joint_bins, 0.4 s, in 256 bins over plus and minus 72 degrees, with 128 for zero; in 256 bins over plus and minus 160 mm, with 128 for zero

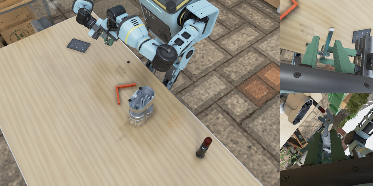R joints 94 45 -83 108 -34 46 147, 400 -15 349, -26 92 -30, -81 -4 59, 15. L joints 112 24 -77 108 92 -87 102, 430 10 375, 16 -26 -95, 26 -92 29, 26. Torso joints 481. Base. Camera 878 887 1327, -33 -44 -83, -80 60 0

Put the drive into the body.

128 128 128 128 128 128 128 1 127 128 127 128 127 129 128 61 128 128 128 128
